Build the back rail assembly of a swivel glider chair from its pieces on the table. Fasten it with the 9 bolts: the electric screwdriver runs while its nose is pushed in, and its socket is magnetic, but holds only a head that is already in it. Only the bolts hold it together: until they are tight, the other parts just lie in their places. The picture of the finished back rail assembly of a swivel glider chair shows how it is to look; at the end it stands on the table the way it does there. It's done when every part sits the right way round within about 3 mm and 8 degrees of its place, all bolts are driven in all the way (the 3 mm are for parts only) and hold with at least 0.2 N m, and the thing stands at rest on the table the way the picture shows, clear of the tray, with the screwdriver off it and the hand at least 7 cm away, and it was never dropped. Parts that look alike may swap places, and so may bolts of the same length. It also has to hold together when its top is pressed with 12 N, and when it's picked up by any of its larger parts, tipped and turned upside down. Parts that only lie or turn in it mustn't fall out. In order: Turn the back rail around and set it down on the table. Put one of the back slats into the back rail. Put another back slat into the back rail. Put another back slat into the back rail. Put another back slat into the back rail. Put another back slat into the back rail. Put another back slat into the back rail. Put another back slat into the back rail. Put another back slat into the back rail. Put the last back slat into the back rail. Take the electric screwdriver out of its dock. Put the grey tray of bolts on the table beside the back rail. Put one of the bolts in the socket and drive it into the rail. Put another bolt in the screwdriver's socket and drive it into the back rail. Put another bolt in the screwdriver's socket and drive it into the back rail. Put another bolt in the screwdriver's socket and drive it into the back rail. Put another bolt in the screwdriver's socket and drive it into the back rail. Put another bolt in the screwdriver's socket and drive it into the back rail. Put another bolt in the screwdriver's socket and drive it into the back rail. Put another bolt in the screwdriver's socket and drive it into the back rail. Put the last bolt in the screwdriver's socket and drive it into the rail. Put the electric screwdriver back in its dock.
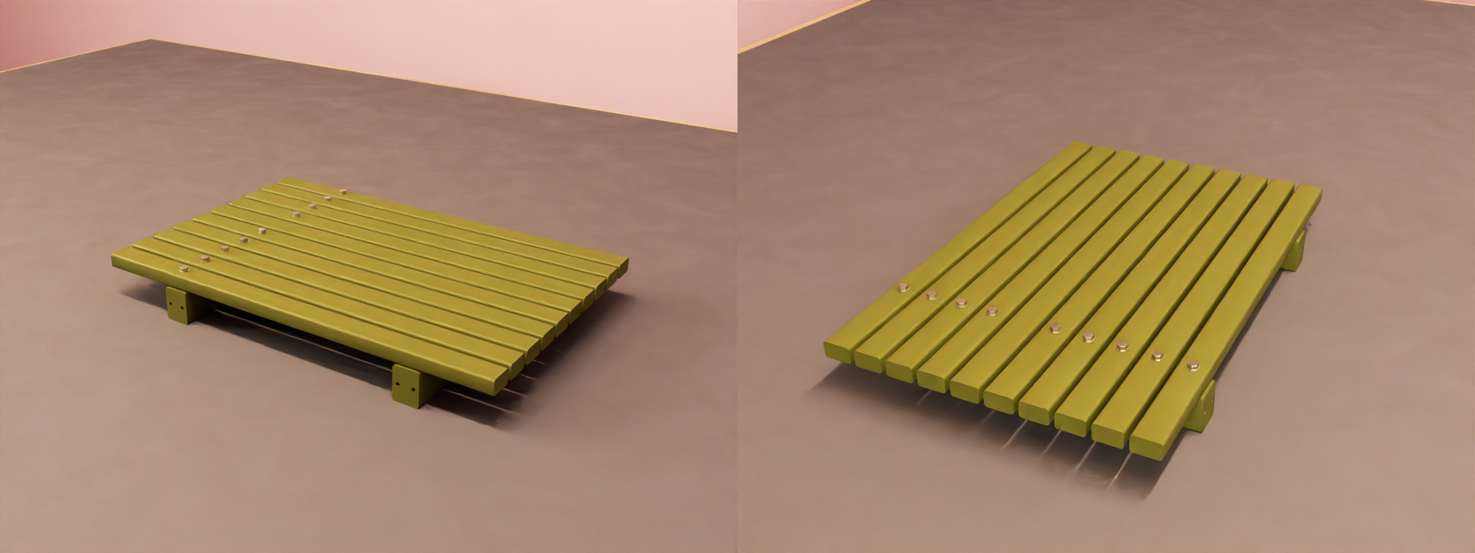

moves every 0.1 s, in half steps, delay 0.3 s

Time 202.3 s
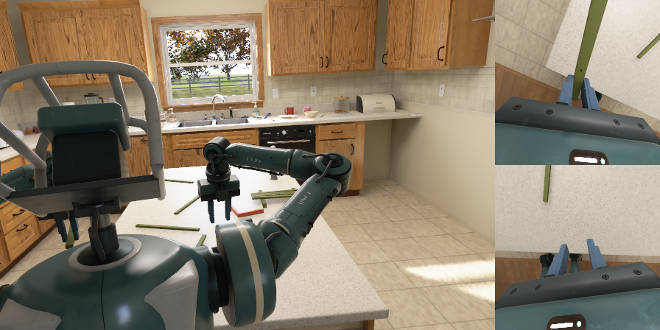C515 R474603479494599516595500532036e545560441 L374603458494598516595500532017e327572398

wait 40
R495508505500502500500
R486518512498504500500
R470536521496510501500
R456554531494516501500
R446566539492518501500
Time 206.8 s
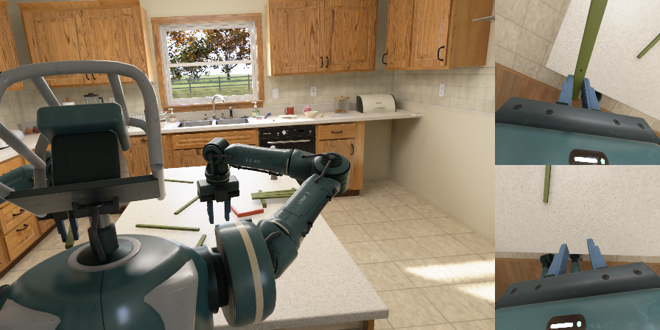C515 R473605480495599516595500531036e544560441 L374603458494598516595500532017e327572398

R441572545492518501500
R439574546494520499500e427510546
R439572546494522499500
R441570545494520501500
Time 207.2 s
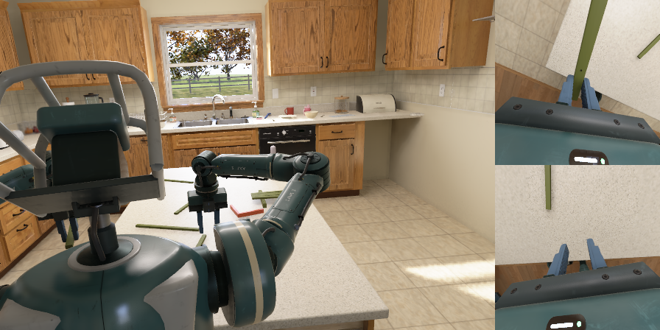C515 R462617487496599511598502519036e535561449 L374603458494598517595500532017e327572398

R442572543494520501500
R442574541494520499500
R442572541494520499500
R449570536494518499500
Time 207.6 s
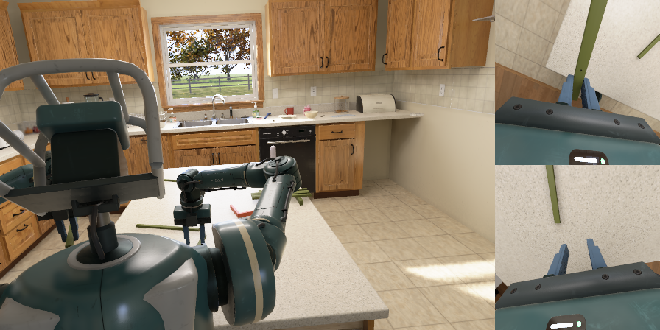C515 R449633497498600505600502504036e518565458 L374603458494598516595500532017e327571398

R461568528496514499500
R475554518498508500500
R488534510500504500500
R497518506
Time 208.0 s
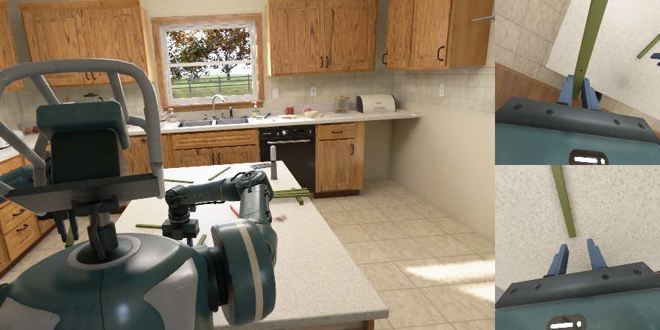C515 R437649505500600500599500489036e500575464 L374603458494598516595500532017e327571398

hold
hold
hold
hold
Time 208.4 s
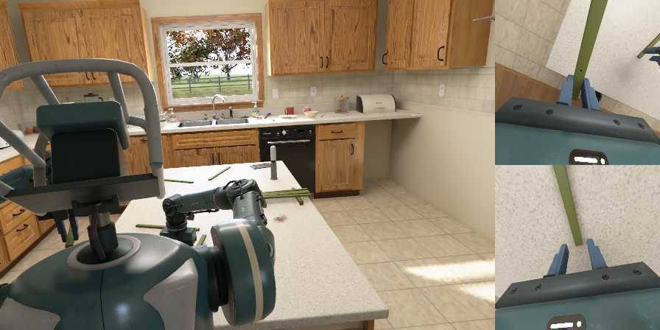C515 R435656507500600500599500487036e494581465 L374603458494598516595500532017e327571398

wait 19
R500502500
R500512500
R500522500
R502534500
R502538502e494514501
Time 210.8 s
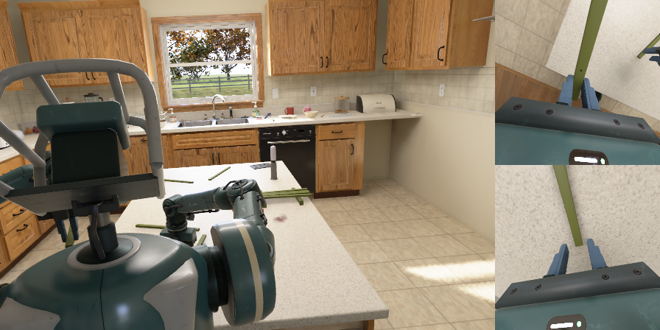C515 R435656507500600500599500487036e494581465 L374603458494598516595500532017e327571398

R502534502 Le500502500
R502524500e496510499
R500514498
hold
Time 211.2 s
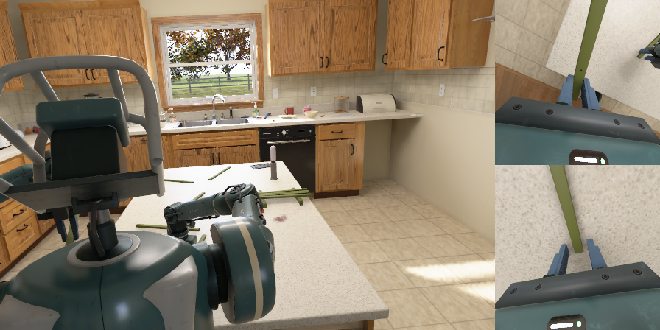C515 R435663507500600500599500487036e493584465 L374603459494598516595500532017e327571398

hold
R500500502500502500464
hold
hold
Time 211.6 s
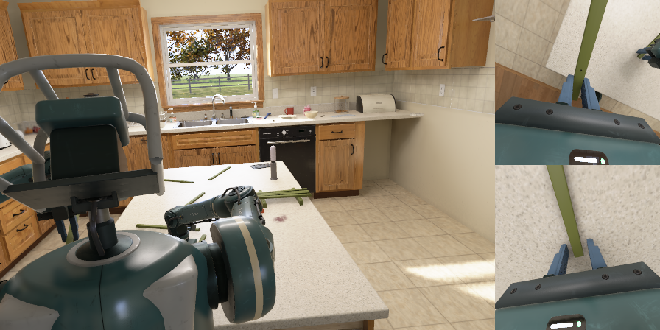C515 R435666507500600500599500487036e492586465 L374603458494598516595500532017e327571398

hold
hold
hold
R500498500
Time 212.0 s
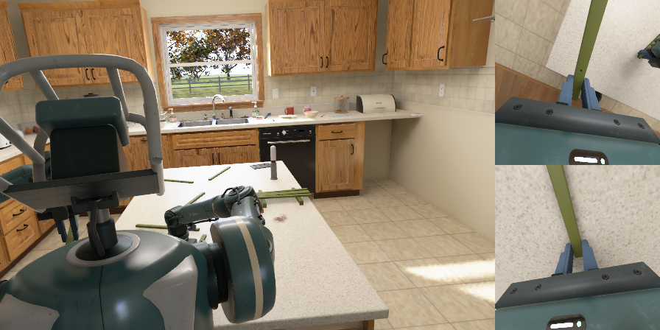C515 R435666507500600500599500486017e492586465 L374603458494598516595500532017e327571398

R500486500
R500468500
R500448502
R500438502
R500446502
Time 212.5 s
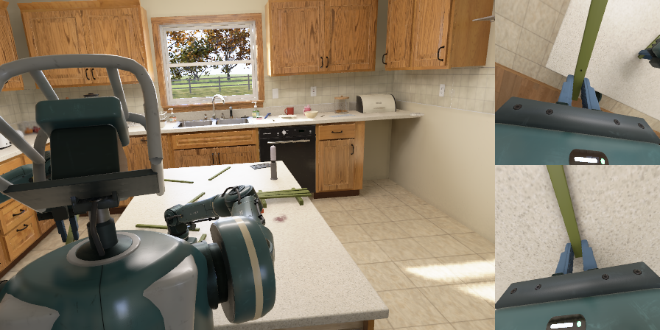C515 R435664507500600499599500486017e492585465 L374603459494598516595500532017e327571398

R500464500
R500482500
hold
hold
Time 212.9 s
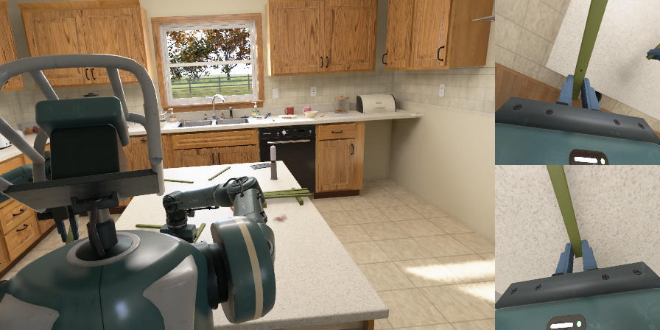C515 R435652507500600500599500486017e494579465 L374603458494598516595500532017e327571398

hold
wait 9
R500500500502500500500
hold
hold
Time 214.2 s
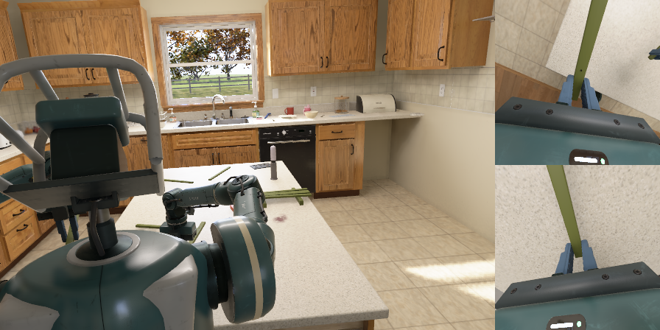C515 R435651507500600499599500486017e494578464 L374603458494598516595500532017e327571398

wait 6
R500498500
R498494498500508500500
R499486496500522500500
R499476492500538500500
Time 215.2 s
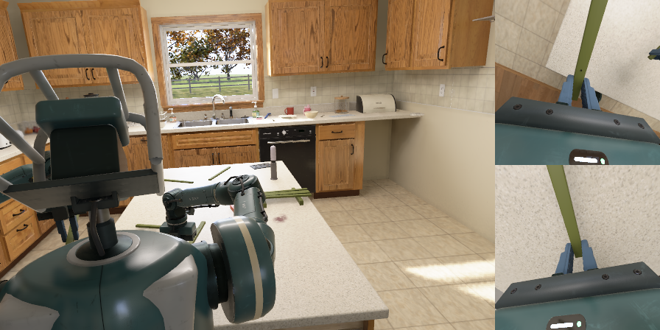C515 R435651507500600500599500486017e494578464 L374603458494598516595500532017e327571398

R502466488500552500500
R502462486502560500500
R502460486502564500500
R498458486500566500500
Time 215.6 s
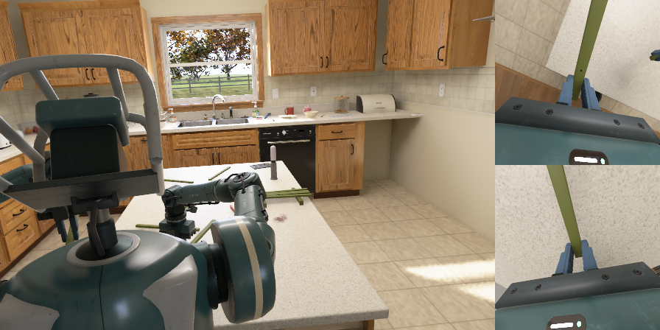C515 R435647506500600500594500465017e495576464 L374603458494598516595500532017e327571398

R496458485500566500500
R498460486500564500500e503468492
R500460486500566500500
R500460486500566500500
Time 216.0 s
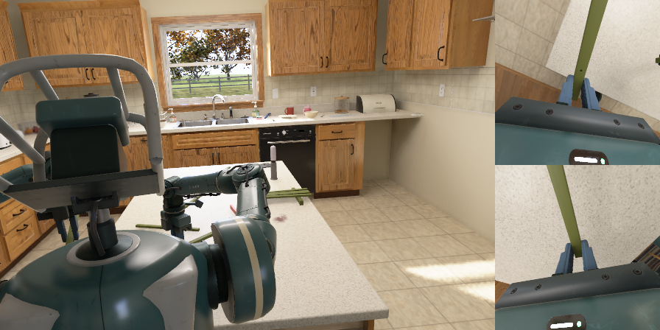C515 R435638502500600500565500424017e498570463 L374603458494598516595500532017e327571398

R500458488500566500500
R500458488500566500500
R500458486500566500500
R500460486500564498500e498466489
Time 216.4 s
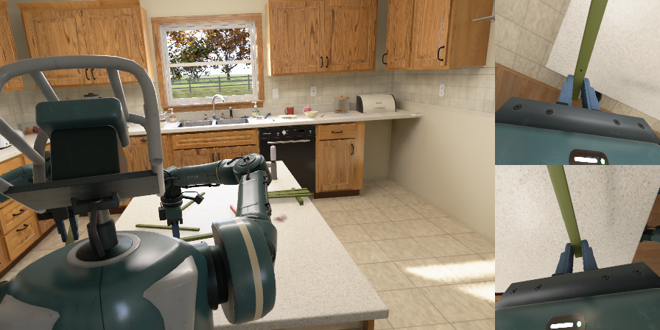C515 R435629499500600501520501402017e499564462 L374603458495598516595500532017e327571398

R498462486498564500500
R498460486500566500500
R500460486500566500500
R500458486500566500500
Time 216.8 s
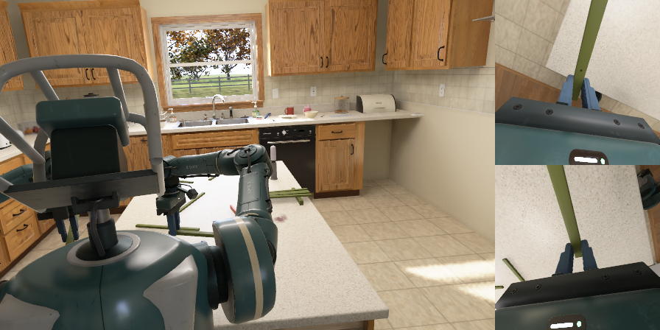C515 R435620496500600501470501405017e500557459 L374603458494598516595500532017e327571398

R500460486498566498500e497466483
R500462486498562498500
R498464487500556500500
R500472490500544500500
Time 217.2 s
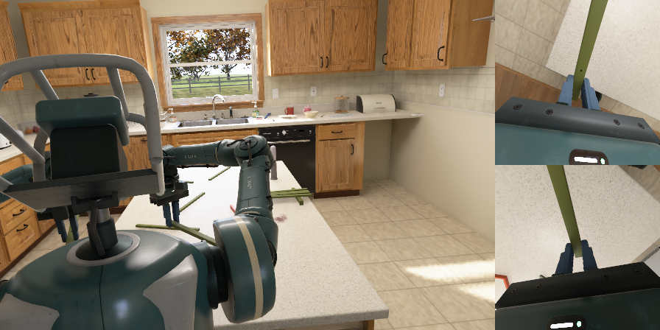C515 R435611493500600501427500432017e500551457 L374603458494598516595500532017e327571398

R501482494498528500500
R500492498498514500500
hold
hold
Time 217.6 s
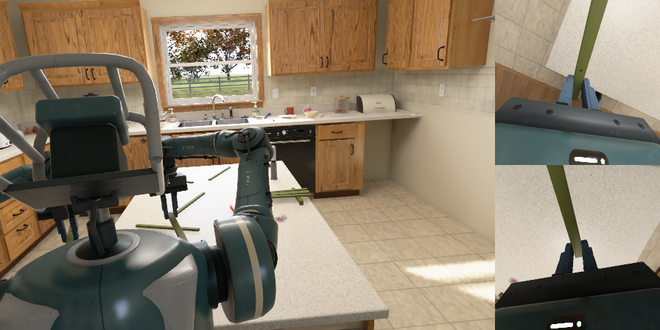C515 R434604491500600500407500464017e500545454 L374603458494598516595500532017e327571398

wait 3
B500500497
B500500485
B500500468
B500500452
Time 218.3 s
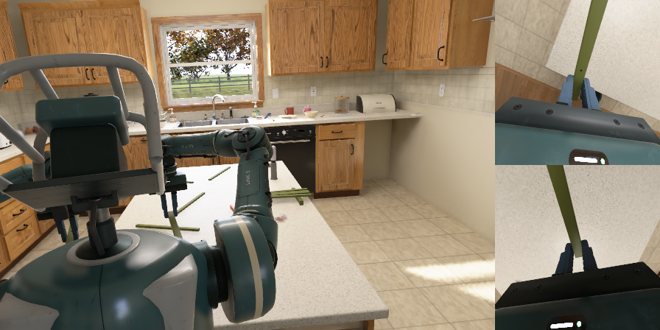C515 R434604491500600500405500468017e500544453 L374603458494598516595500532017e327571398

B500500443
B500500443
B500500451
B500500463
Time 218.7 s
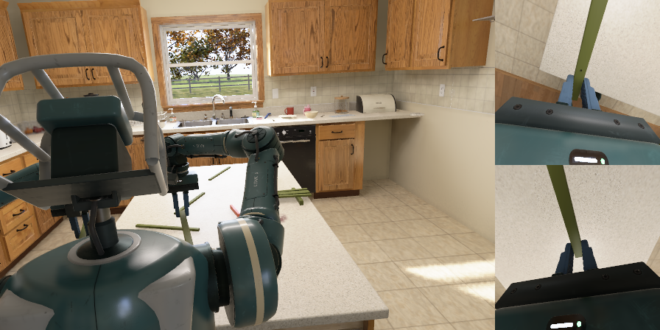C515 R446604491500600500403500476017e508544448 L384603464496598517597500523017e331571408

B500500481
B500499496
B500497502
B500495501
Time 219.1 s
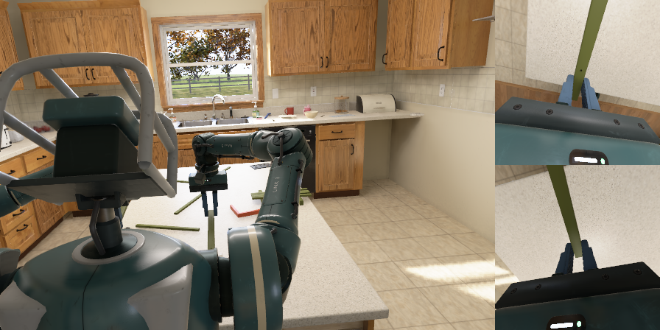C515 R467604490500600500400500491017e521544437 L401603472498599517600500508017e340571425

B500493500
B500491500
B500489500
B500487500
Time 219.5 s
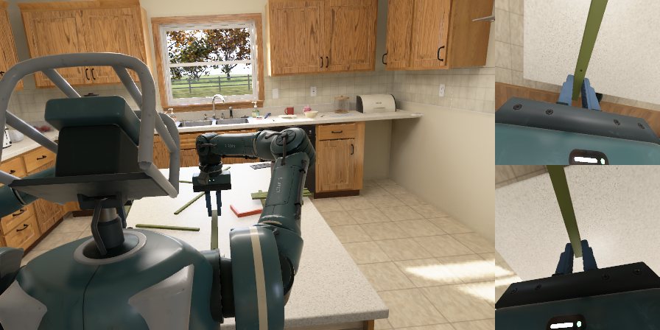C515 R469604489500600500400500492017e523544437 L402603473499598517600500508017e342571426

B500484500
B500482500
B500481500
B500479500
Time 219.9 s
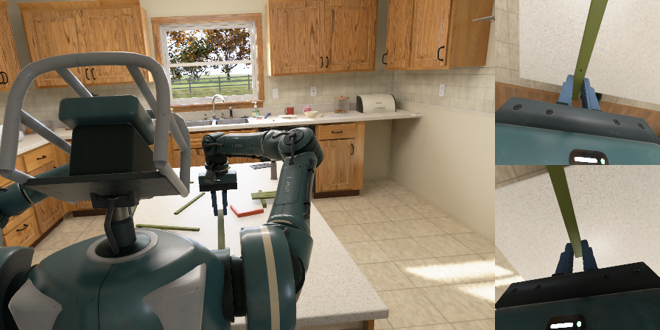C515 R474604490500600500400500492017e528544437 L407603473499598517600500508017e346571426

B500477500
B500475500
B500473500
B500472500
